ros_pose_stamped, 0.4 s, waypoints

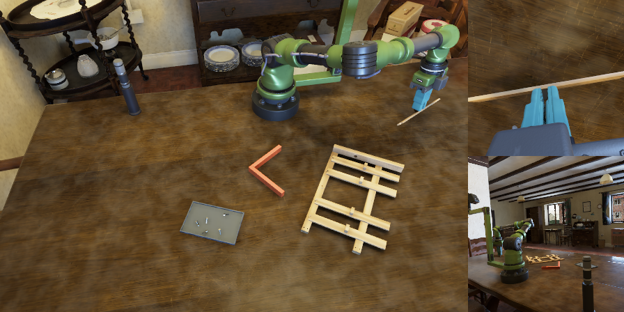R 172 421 839, 9 5 -99, 45 -89 -1, 7. Camera 884 -242 1508, -66 6 -74, 14 99 -4
pose: {position: {x: 0.1722, y: 0.4210, z: 0.8391}, orientation: {x: -0.972, y: -0.229, z: -0.051, w: 0.015}}
gripper: {position: 0.0066}

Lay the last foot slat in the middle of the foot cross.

pose: {position: {x: 0.2529, y: 0.3241, z: 0.8394}, orientation: {x: -0.992, y: -0.069, z: 0.103, w: -0.005}}
gripper: {position: 0.0000}
